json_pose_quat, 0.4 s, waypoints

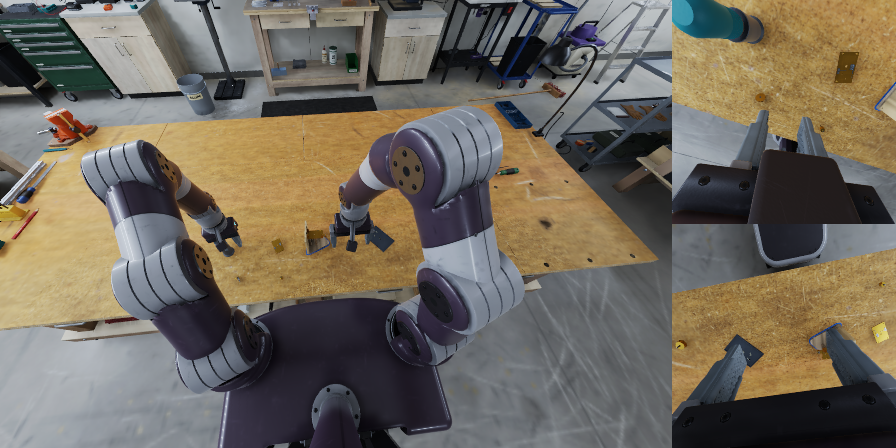R 339 -85 283, 0 0 -100, -1 100 0, 94. L 416 320 191, 0 0 -100, 20 -98 0, 36. Base. Camera 12 -6 897, 54 -6 -84, -10 -99 0
{"right": {"position": [0.339, -0.085, 0.283], "rotation": [0.000, -0.003, 1.000, -0.002], "gripper": 0.094}, "left": {"position": [0.416, 0.320, 0.191], "rotation": [0.001, 0.995, 0.099, -0.002], "gripper": 0.036}, "base": [0.000, 0.000, 0.000]}

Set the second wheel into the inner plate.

{"left": {"position": [0.369, 0.364, 0.049], "rotation": [-0.001, 0.973, 0.233, -0.002]}}
